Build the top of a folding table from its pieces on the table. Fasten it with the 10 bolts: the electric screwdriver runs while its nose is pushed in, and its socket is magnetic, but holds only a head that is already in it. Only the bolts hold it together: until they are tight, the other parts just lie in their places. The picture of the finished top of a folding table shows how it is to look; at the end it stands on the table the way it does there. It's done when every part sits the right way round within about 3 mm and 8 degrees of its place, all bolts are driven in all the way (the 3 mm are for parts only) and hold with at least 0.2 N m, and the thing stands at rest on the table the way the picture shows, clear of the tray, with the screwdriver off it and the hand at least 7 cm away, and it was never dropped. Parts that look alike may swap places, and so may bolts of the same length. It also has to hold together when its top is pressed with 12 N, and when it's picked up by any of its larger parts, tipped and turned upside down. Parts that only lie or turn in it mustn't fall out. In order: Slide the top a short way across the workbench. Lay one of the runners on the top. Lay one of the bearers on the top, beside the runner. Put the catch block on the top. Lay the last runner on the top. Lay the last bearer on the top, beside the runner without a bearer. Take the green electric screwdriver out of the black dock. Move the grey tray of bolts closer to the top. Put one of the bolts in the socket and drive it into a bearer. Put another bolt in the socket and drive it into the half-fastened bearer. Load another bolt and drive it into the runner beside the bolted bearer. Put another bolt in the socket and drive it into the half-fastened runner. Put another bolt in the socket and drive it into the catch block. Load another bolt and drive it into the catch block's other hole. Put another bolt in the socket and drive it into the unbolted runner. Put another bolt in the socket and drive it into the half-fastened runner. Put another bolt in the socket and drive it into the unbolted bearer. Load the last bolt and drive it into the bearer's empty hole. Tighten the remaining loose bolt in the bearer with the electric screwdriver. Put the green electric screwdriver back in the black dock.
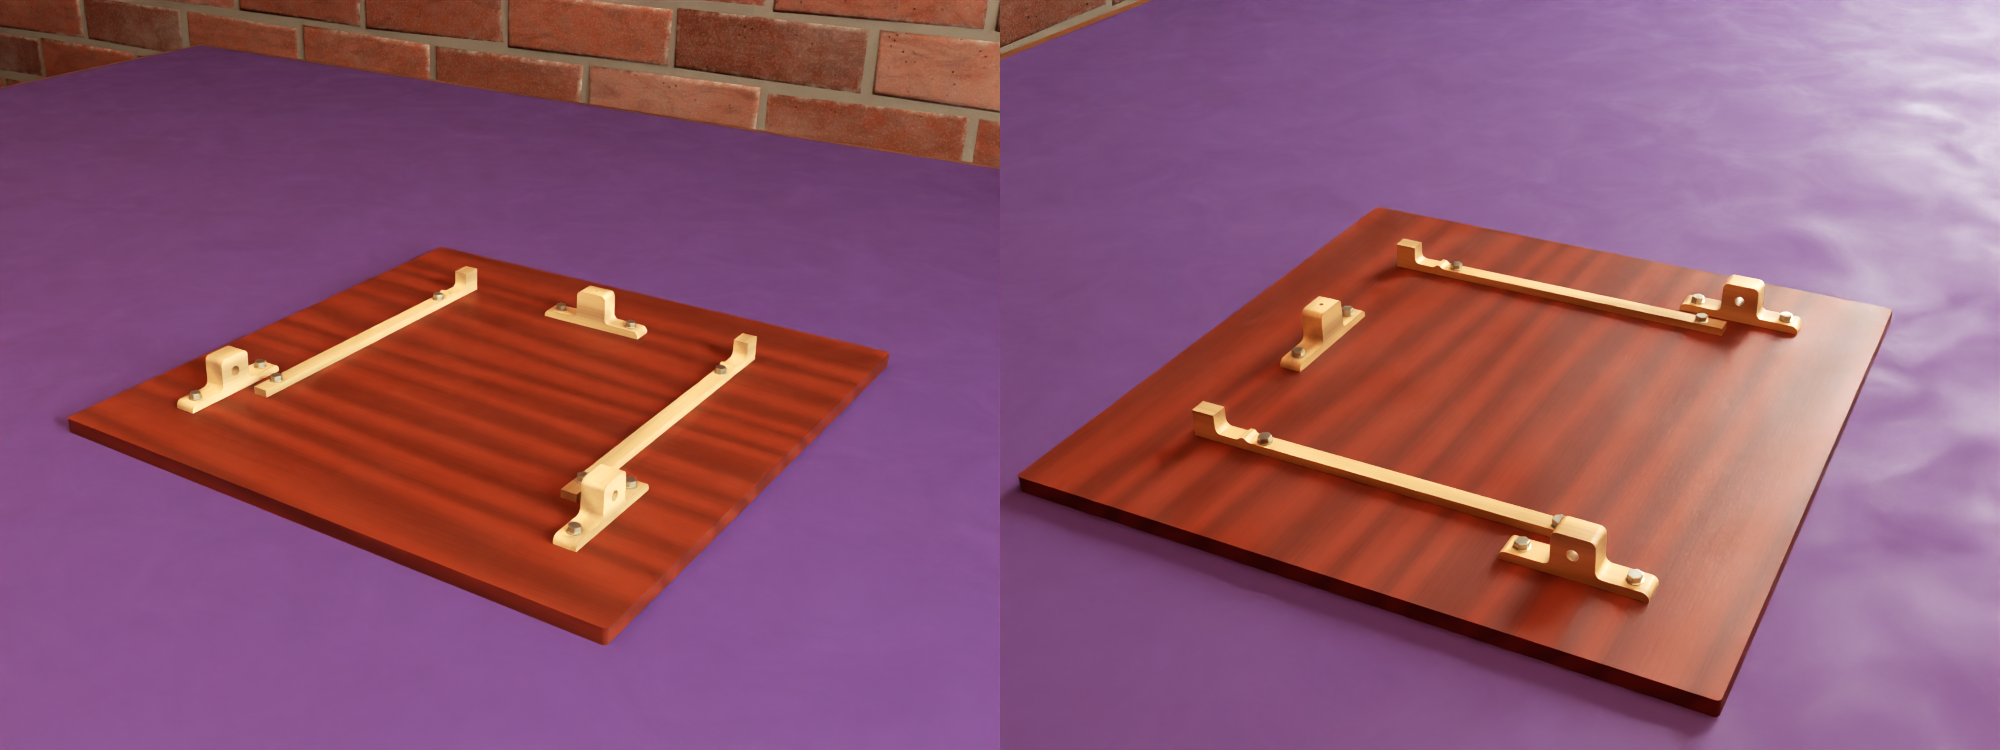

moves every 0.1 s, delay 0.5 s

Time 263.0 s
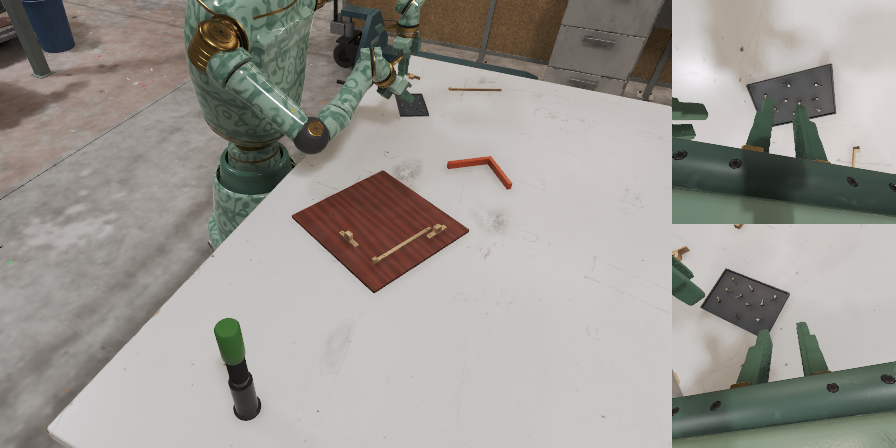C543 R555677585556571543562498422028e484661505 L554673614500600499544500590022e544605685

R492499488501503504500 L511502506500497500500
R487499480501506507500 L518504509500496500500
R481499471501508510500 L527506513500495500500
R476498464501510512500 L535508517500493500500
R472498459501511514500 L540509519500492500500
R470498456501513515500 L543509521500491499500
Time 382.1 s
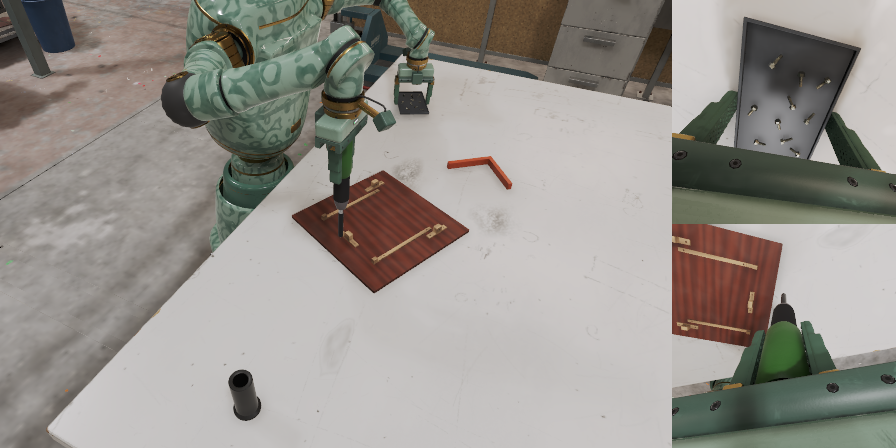C543 R502632426499600500455500410037e435602439 L564697616499600500600501503096e537628681

L482497460
L481497459e523506464
L481497460
L481496461
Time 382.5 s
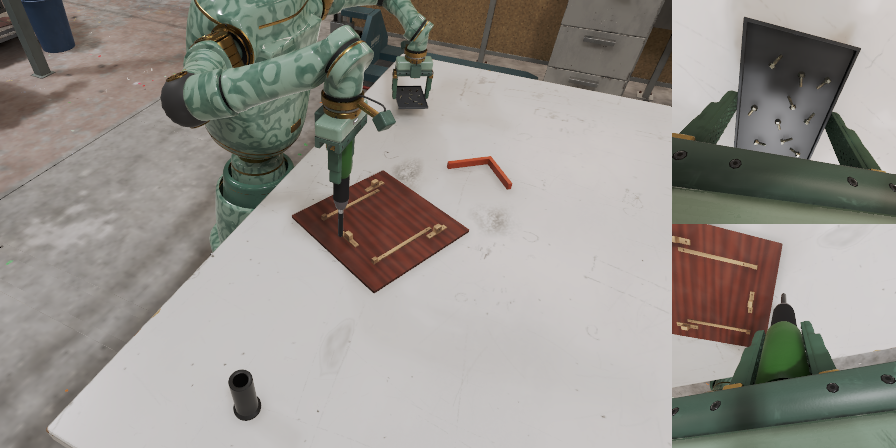C543 R502632426499600500455500410037e435602439 L561689608500600500600500503096e541628678

L481496462
L482496461
L481497461
L481496462
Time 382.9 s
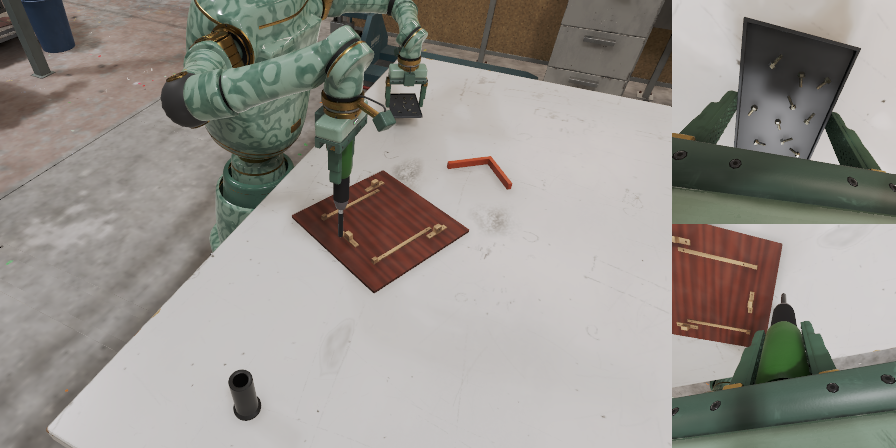C543 R502632426499600500455500410037e435602439 L554689592500600500600500503096e550632664

L481497462
L482497462
L485501467
L488504473
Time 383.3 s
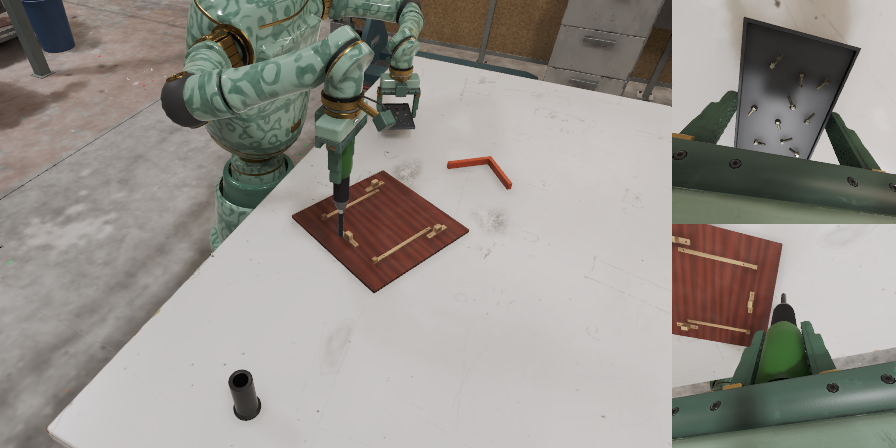C543 R502632426499600500455500410037e435602439 L546689575500600500600500503096e558634646

L491509481
L494512489
L497514496e495517497
L499513500
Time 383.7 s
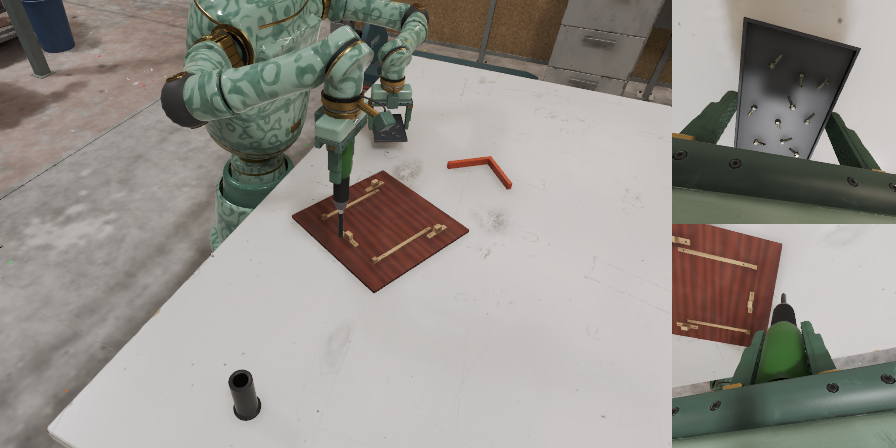C543 R502632426499600500455500410037e435602439 L539689558500600501600500503096e561634627

L500510501
L499506501
L499502501
L499502501500500500514
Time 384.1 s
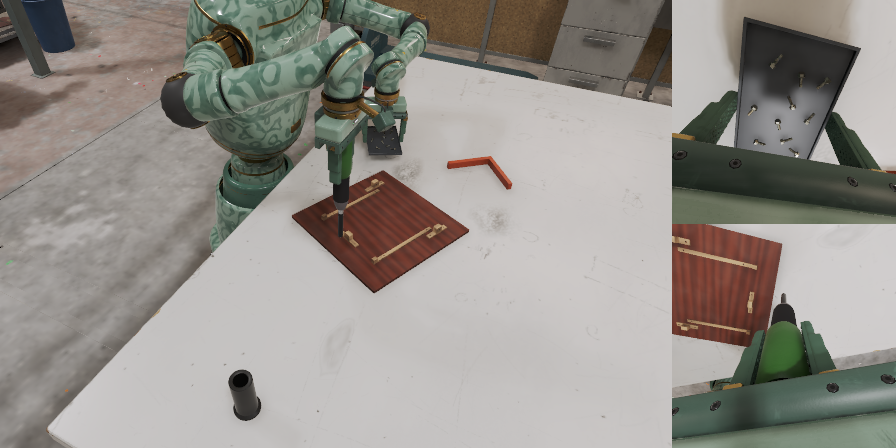C543 R502632426499600500455500410037e435602439 L535694549500600500600500503096e559637617

L500500501
hold
hold
hold
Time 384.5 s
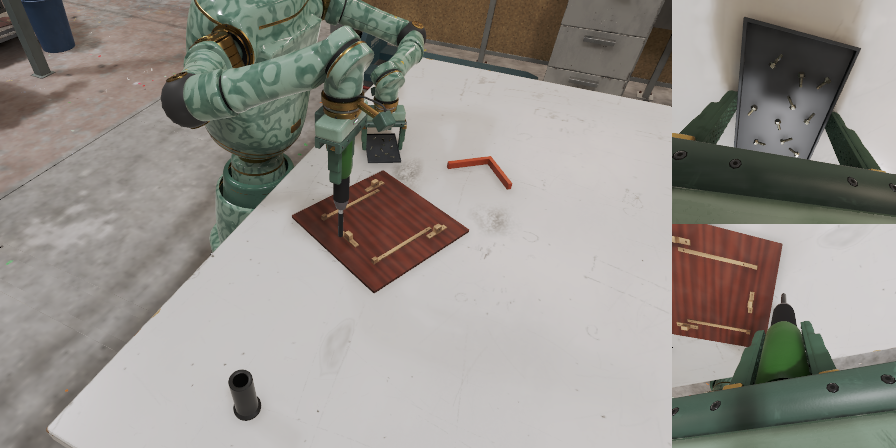C543 R502632426499600500455500410037e435602439 L535699549500600500600500503096e558643617

hold
hold
L500498501
L500494501
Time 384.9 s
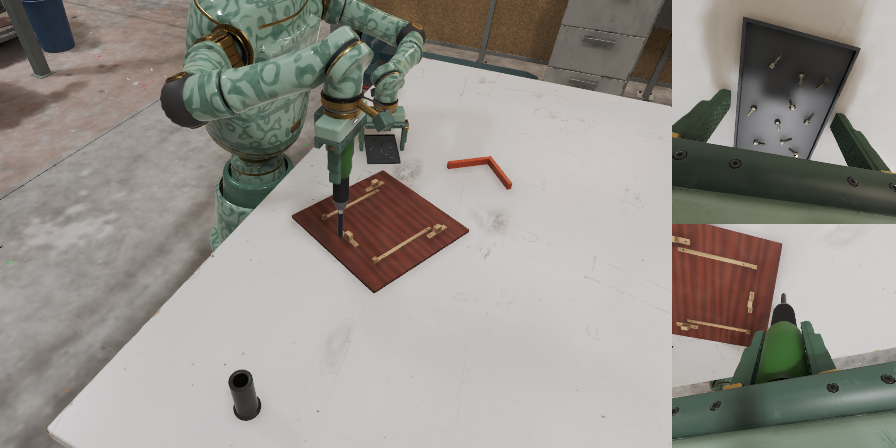C543 R502632426499600500455500410037e435602439 L534700549500600500600500503110e558643617

L500487500
L499480500
L499472500
L499470501
L499476500
L500485500
L500493500
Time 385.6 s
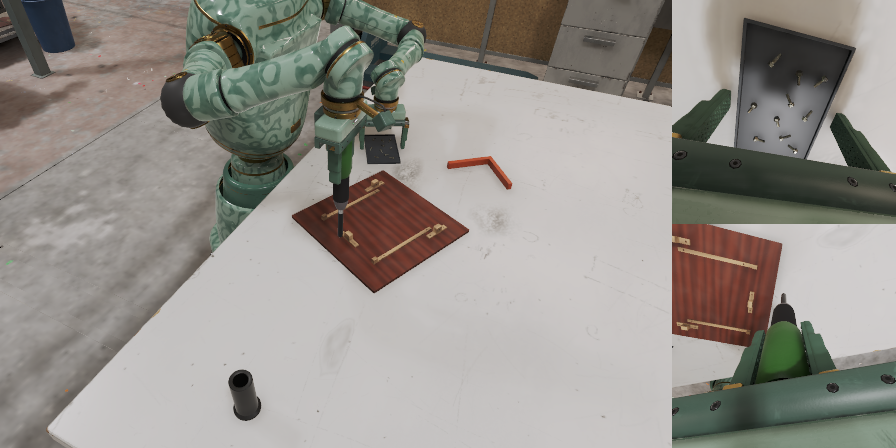C543 R502632426499600500455500410037e435602439 L535698549500600500600500503110e558642617

hold
hold
hold
hold
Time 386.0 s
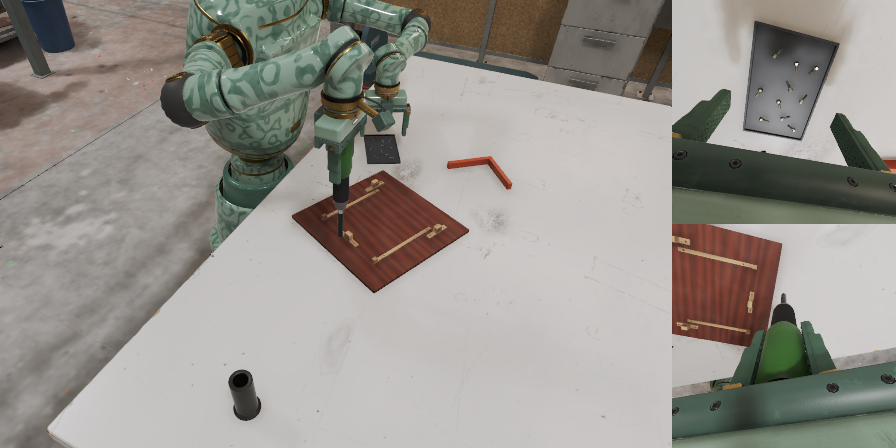C543 R502632426499600500455500410037e435602439 L534687549500600500600500503110e561633616

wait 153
L499499501500500500460
L499501500500498500460
L499503498500496500460
L500508494500491500460
L500512492500486500460
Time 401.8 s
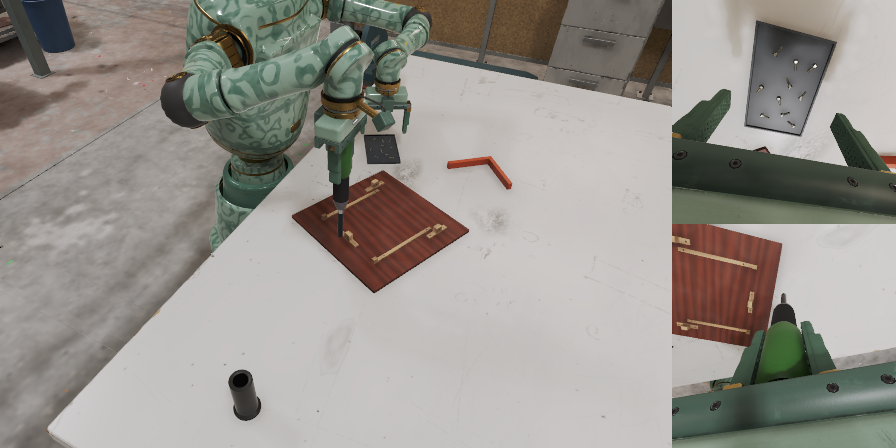C543 R502632426499600500455500410037e435602439 L535685549500600500600500503110e561632616

L500515490500484500500
L500515490500484500500
L500512493499487500500
L499507496499492499500
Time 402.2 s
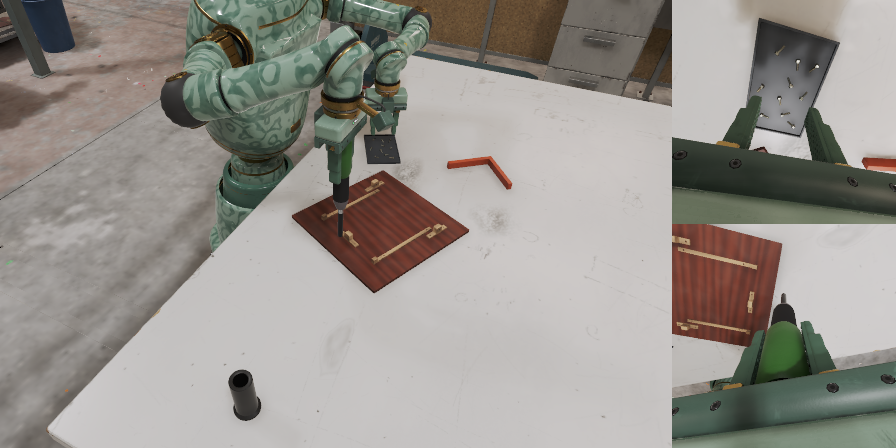C543 R502632426499600500455500410037e435602439 L534686548500600500600500507034e561632616

L499503498500496499500
hold
hold
hold
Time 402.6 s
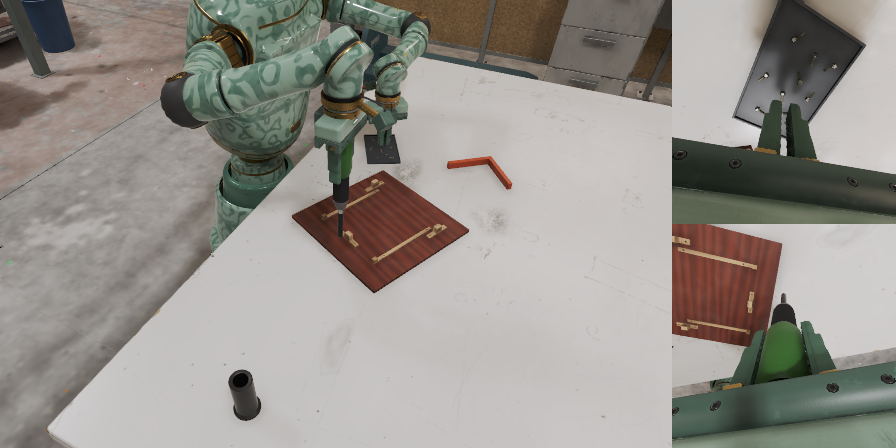C543 R502632426499600500455500410037e435602439 L535693544499600501595500530008e560634612

hold
hold
hold
hold
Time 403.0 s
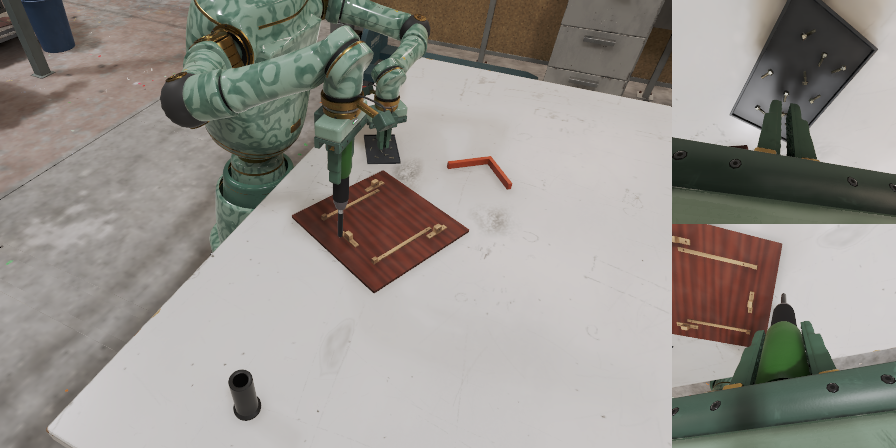C543 R502632426499600500455500410037e435602439 L535694543500600500594500535008e559635610

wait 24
L499502500
L499506500499499500500
L500509501
L500510501500499500500
L500509501e497510501
L500507500
L499504501
L499502501
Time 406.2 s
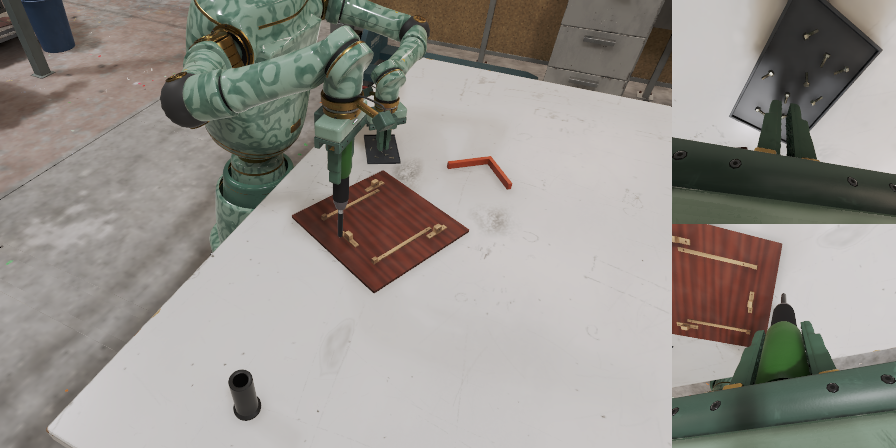C543 R502632426499600500455500410037e435602439 L534696543500600500593500536008e559636611

hold
L499502501500500500503
L499502501500500500503
L499502501500500500497
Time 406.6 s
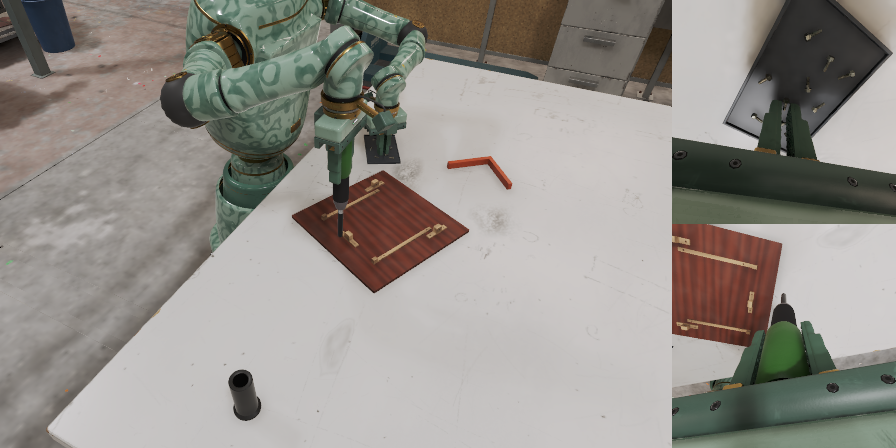C543 R502632426499600500455500410037e435602439 L535699543500600500593500536008e558640611

hold
L499502501500500500495
hold
hold
hold
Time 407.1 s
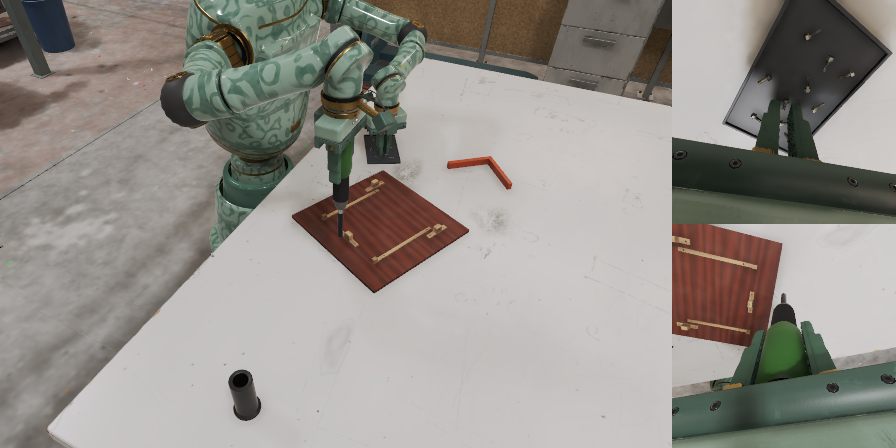C543 R502632426499600500455500410037e435602439 L535699543500600500593500536010e558640611

hold
hold
hold
hold
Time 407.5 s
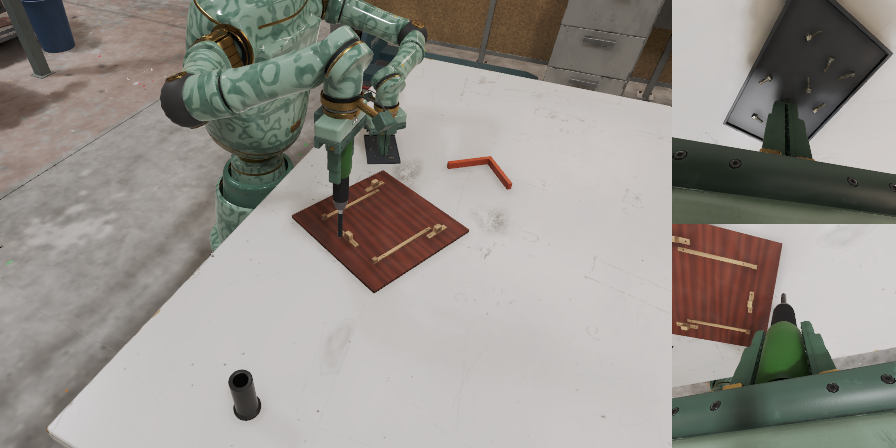C543 R502632426499600500455500410037e435602439 L535699543500600500593500536002e558640611

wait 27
L500501501
L500500501500499500500
L499494501500494500500
L499487501500487500500
L500480498499478502500
L501477495498469503500
R500499503501500499500 L501477488497461507500
R501501508502500498500 L502480481495455511500
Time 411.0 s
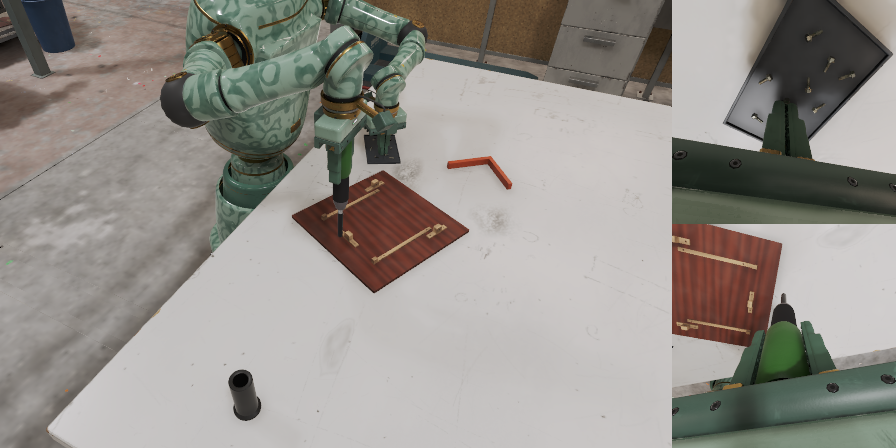C543 R502632426499600500455500410037e435602439 L535699543500600500593500538002e558640611

R503503515504500496500 L503486474494454516500e500502502
R506506524506500494500 L505492467492454520500
R509509533509500492500 L505496463492455524500
R511511541512500490500 L506497460493456526500
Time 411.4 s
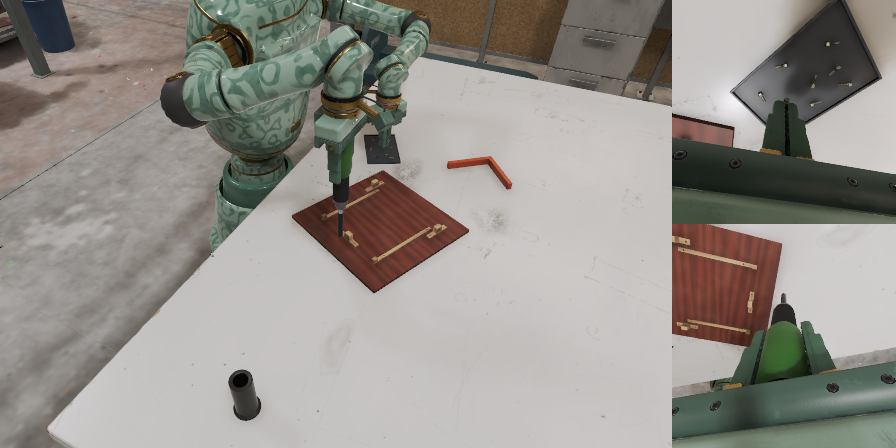C543 R502632426499600500455500410037e435602439 L535691541497600498572504569002e560633611

R512513547514500488500 L506497460495458529500
R512513549514500488500 L505497462497461530500
R512512550515500488500 L503500466498467528500
R512512550515500487500 L501504471499474524500
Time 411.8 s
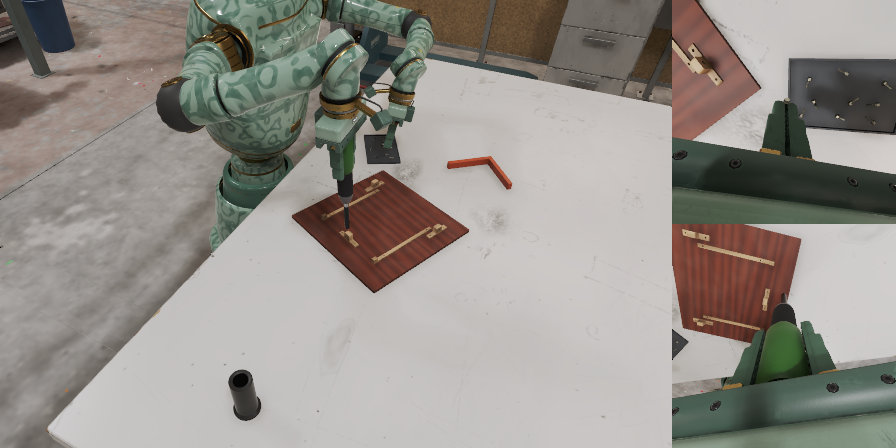C543 R504635434507600507456509411037e433604439 L536686529479596481509521597002e560632611

R512512547513500488500 L499507477500483517500
R511511543512500489500 L497508484500490510500
R509511535510500491500 L497508490499495505500
R507509526508500493500 L497506496
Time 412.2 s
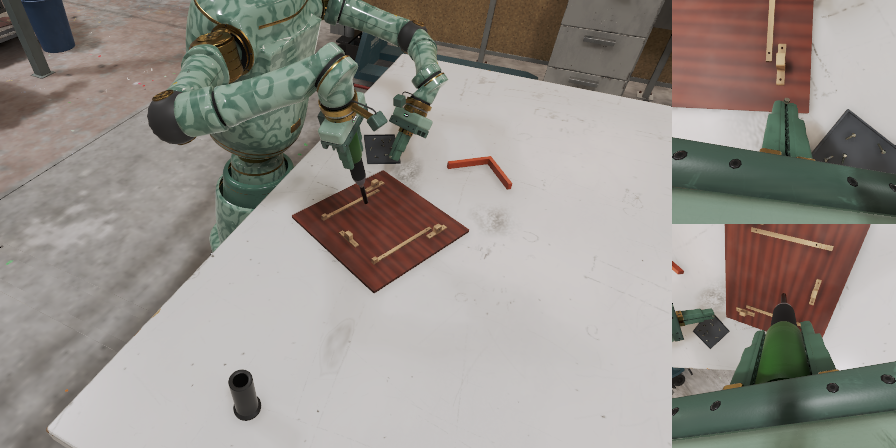C543 R510641453523594526459534415037e428610438 L539685512459581458445515582002e558639608

R505506517505500496500 L498503499
R503504510
R501502504501500499500
hold
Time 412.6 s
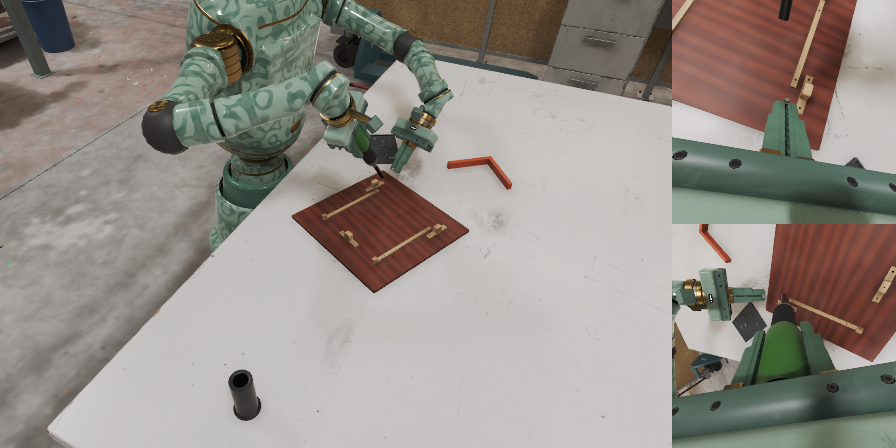C543 R515647472538582543467555423037e424615438 L538688503453571448426500567002e554645604

hold
hold
hold
hold
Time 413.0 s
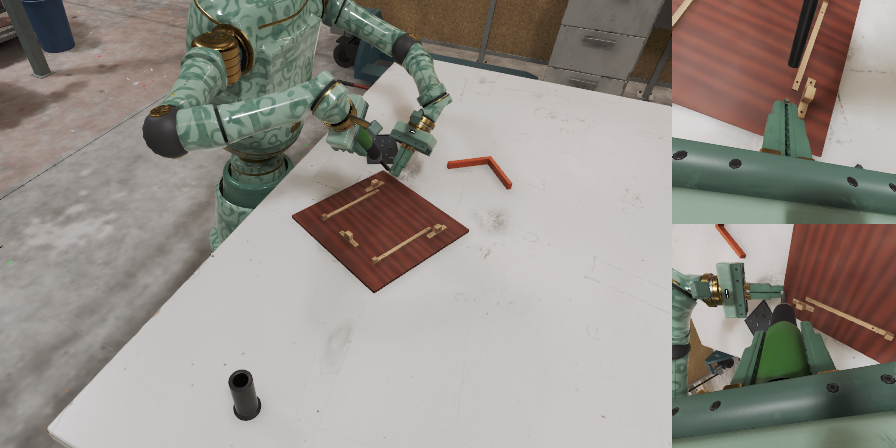C543 R517650479541578547469561427037e424617438 L538689502453570447425500567002e554647603

R499498501
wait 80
R500499501
R501501502
R502504505
R503508508
R505510509
R505509508
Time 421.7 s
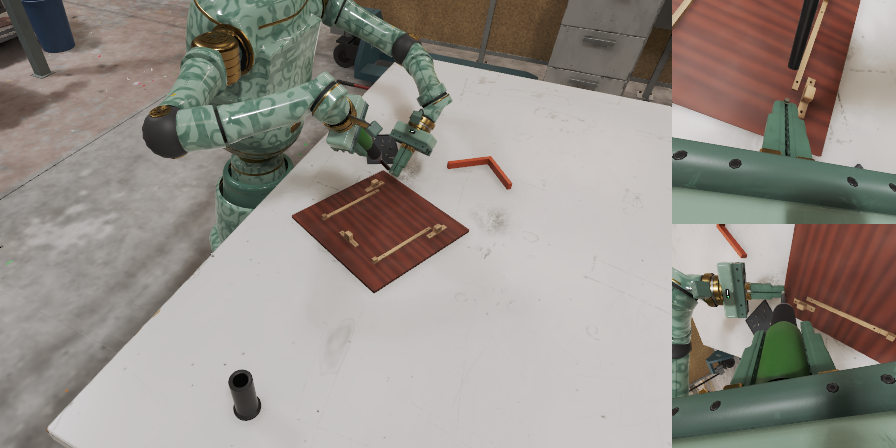C543 R517650479542577547470561427037e424617438 L538689502453570447426500567002e554647603

R504507507
R502506506
R502505505
R502504504 L498497499
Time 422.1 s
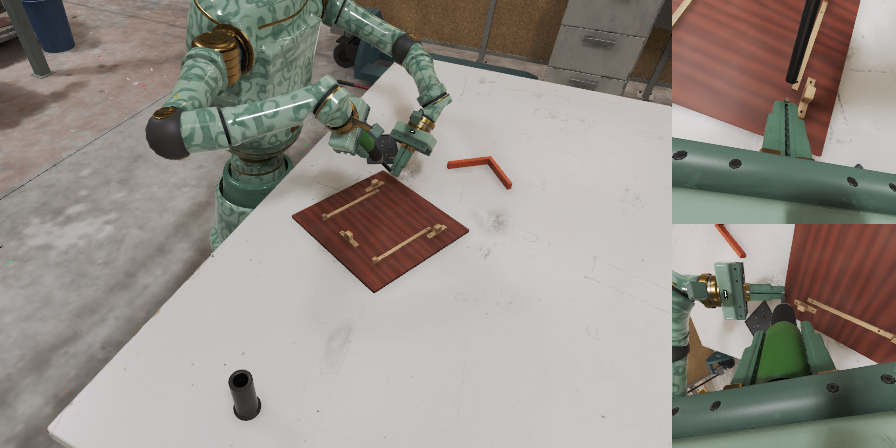C543 R518653481542577547470561427037e425618438 L538689502453570447426500567002e554647603

R502503503 L498496499
hold
R500501502
hold
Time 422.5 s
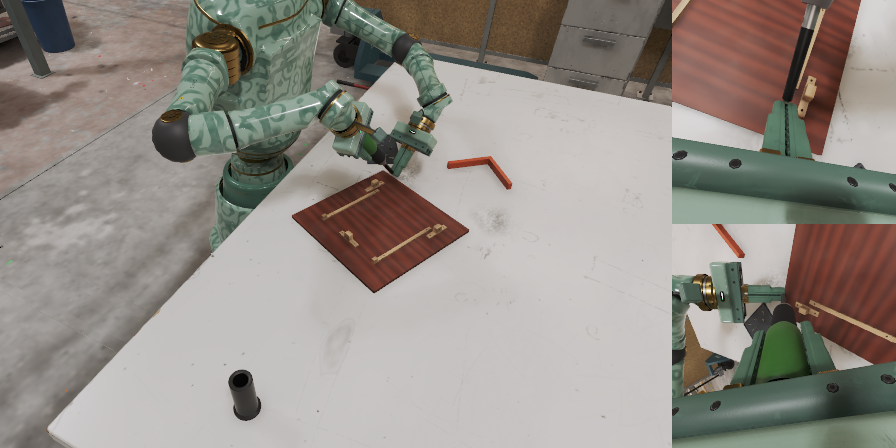C543 R520656483542577547470561427037e428619438 L538689503453571448426500567002e554647603

hold
R498498500
R497496499
hold
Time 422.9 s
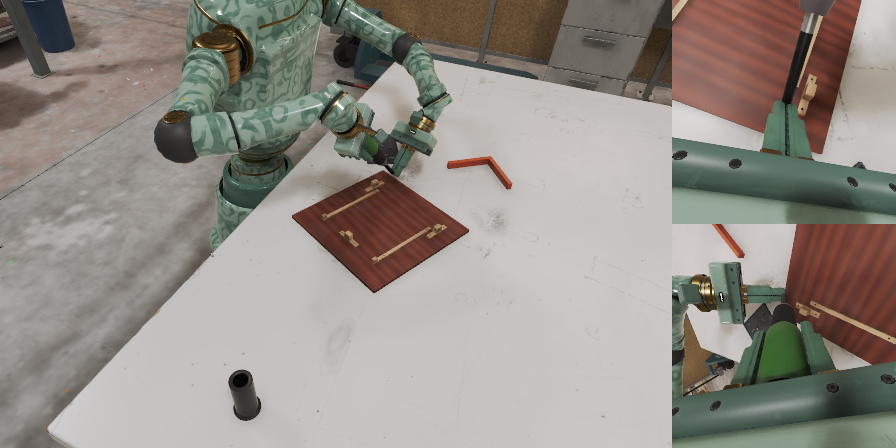C543 R521657484542577548470561427036e429620438 L538689503453571448426500567001e554646603

hold
hold
hold
hold
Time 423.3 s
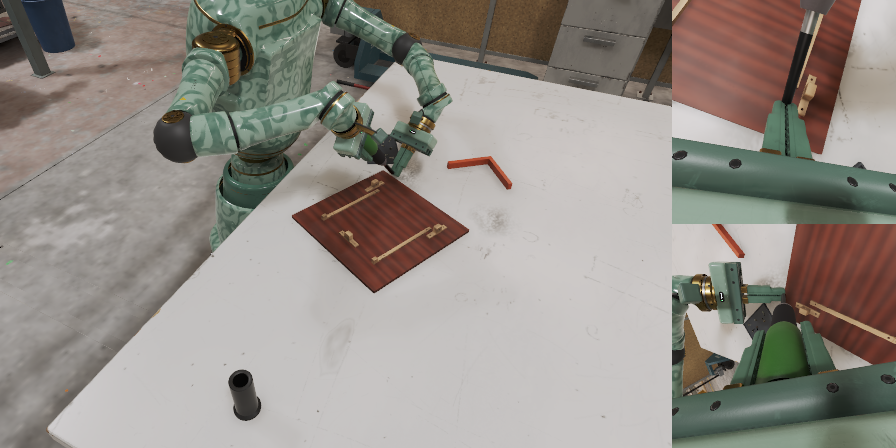C543 R521657484542577547470561427036e428620438 L538689503453571448426500567002e554646603

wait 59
L499499500500499500515
L499499500500499500507
hold
L500500500500500500497
L500499501
R499497500 L501498502
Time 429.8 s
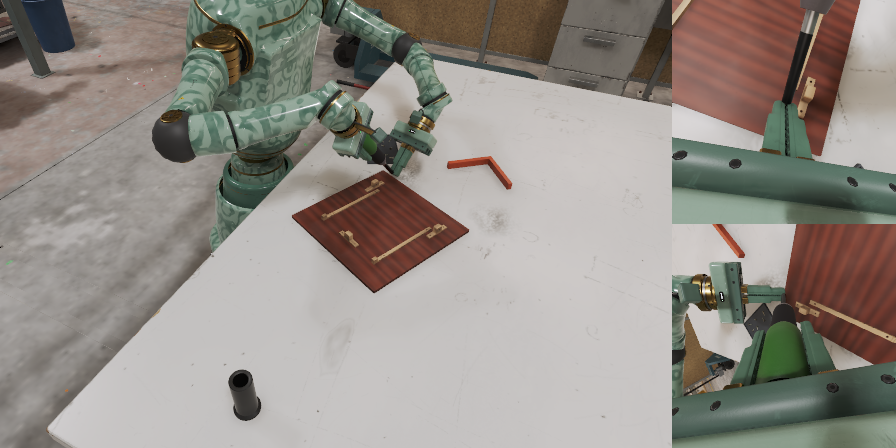C543 R520656483542577547470561427036e428619438 L538689503453571447426500567002e554646603

R498496499 L502495504500501499507
R497494498 L504493508499504497500
R496492498498499502500 L505492514497508493500
R498490501497499503500 L504492519495515487500
R501491506495500504500e513490500 L503494524494522481500
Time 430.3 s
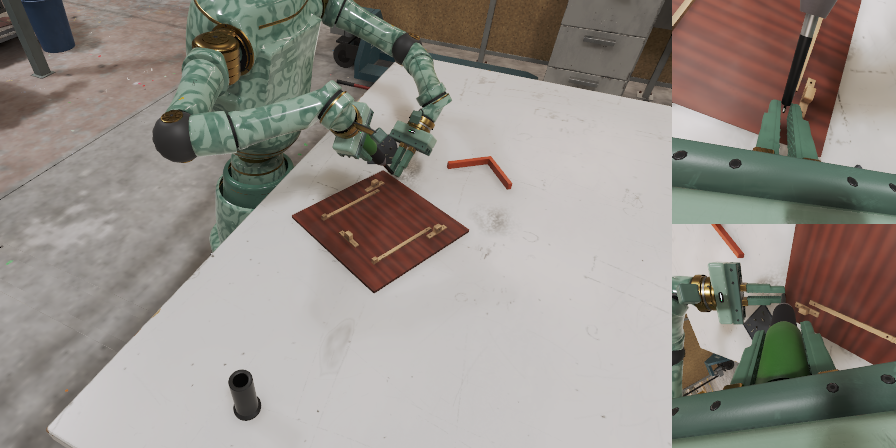C543 R520657483542578547470561427036e428619438 L537689502453571447425500566009e554646603

R504492510493500506500 L501497528492530475500
R506492514491500508500 L500499531491536471500
R508493516490500509500 L500502532492539471500
R509493517490500509500 L499502532494542472500
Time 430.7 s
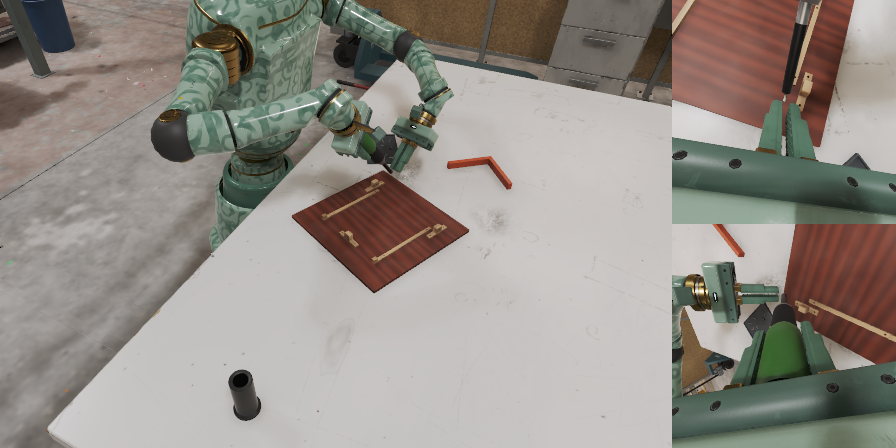C543 R519655483541578547469560426036e428619438 L539686505454572449429505571006e555645606

R509493519490500509500 L499502533495544473500
R508493519490500509500 L500502533497545475500
R508493518489500509500 L499502533498546477500
R508493517489500509500 L499501532500547479500e502498509
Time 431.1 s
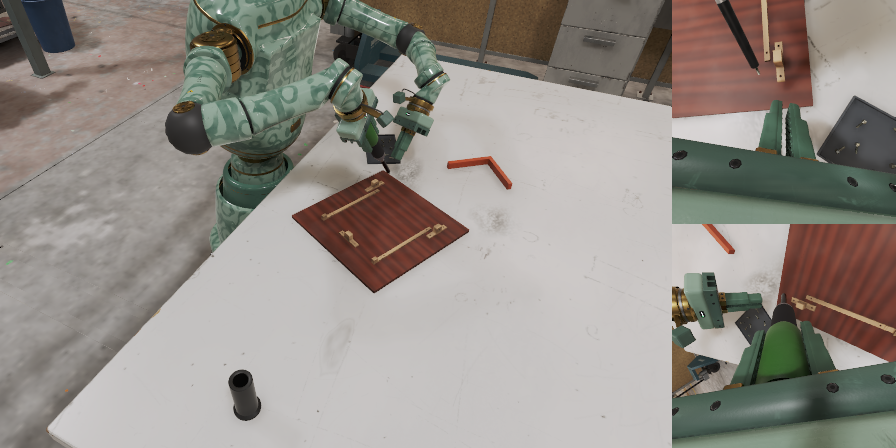C543 R521652486533586539464549421036e437614438 L540685517461582457470533590006e557642613

R507493517489499509500 L499501533502548480500
R507494517490499509500 L499502533503548482500
R506496515492500507500 L500502532504547485500
R505499512494500505500 L499504530506545487500
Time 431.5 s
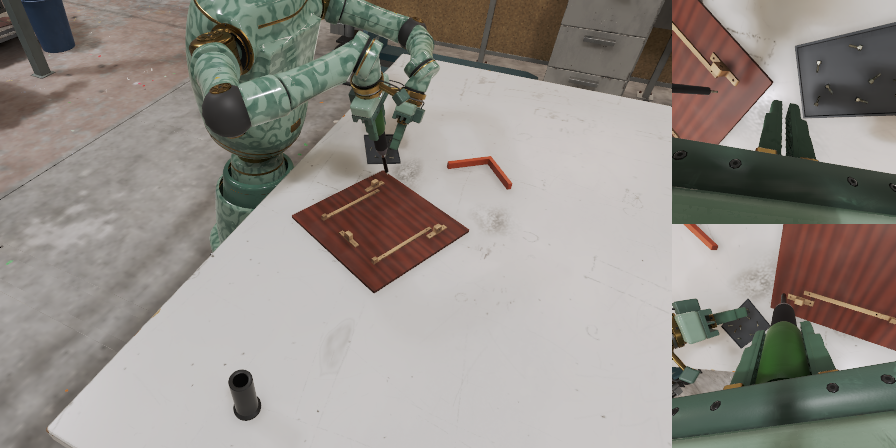C543 R525650494520595524459531414036e454607442 L540686531473592471542538582006e559640619

R503502507496500503500 L499507525506537490500
R502503504497500502500 L499510519505529493500
R501502502 L499512512504519496500
R500501501 L499512508503511497500e497511501
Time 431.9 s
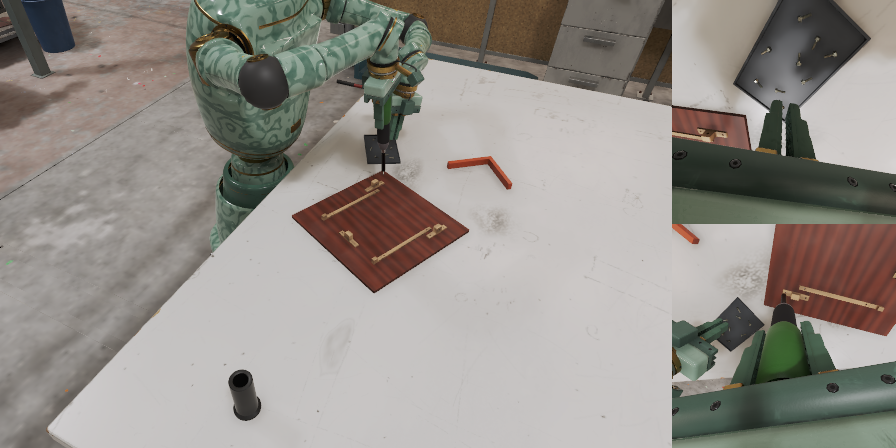C543 R529648501506599508456510411036e469597450 L540687544487598486593518534006e560639623

L499509503
L499505501
L500502500
hold
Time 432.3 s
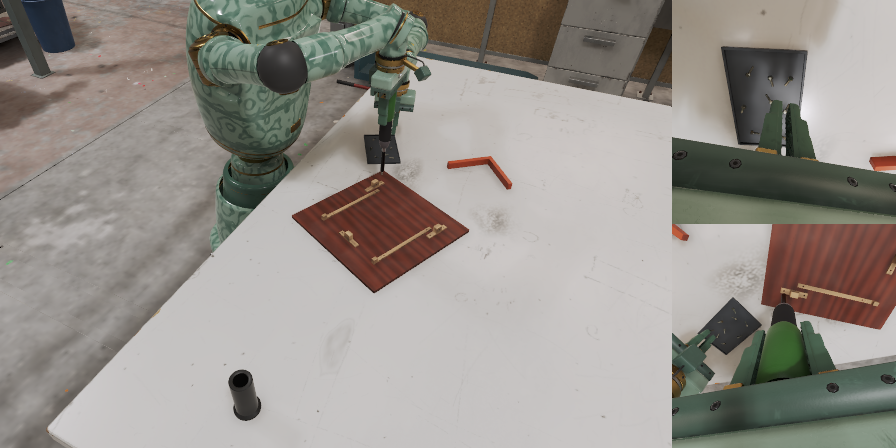C543 R530649504500600501456501410036e476594456 L541690555497600497598502479006e560638626

R499498501500500501500
hold
hold
hold
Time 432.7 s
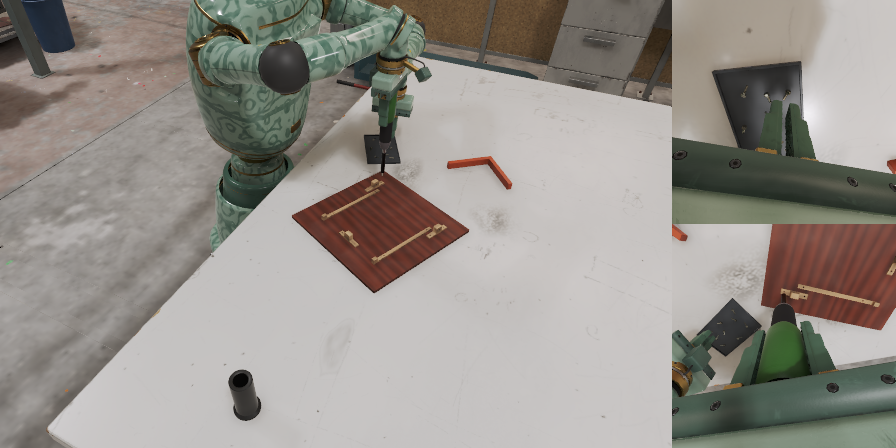C543 R531650505500600501456501410036e477594456 L541694556500600500595500470006e559642627

hold
hold
hold
hold
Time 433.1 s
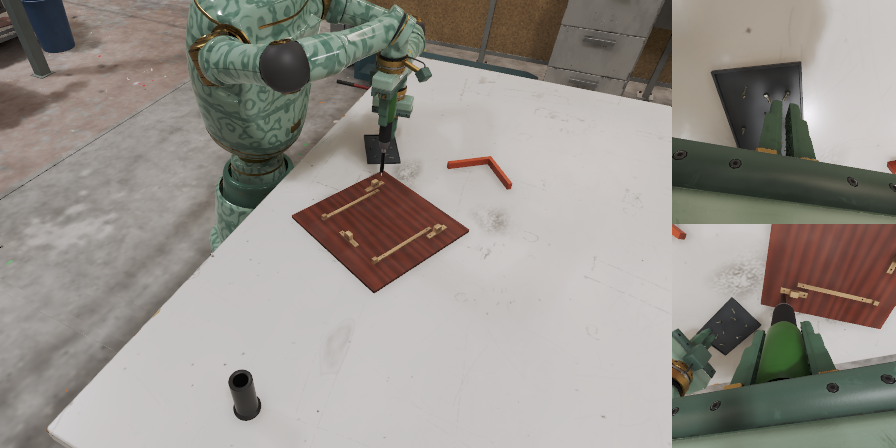C543 R530650505499600501456500410036e477594456 L541694556500600500595500470006e558642626

hold
hold
hold
hold
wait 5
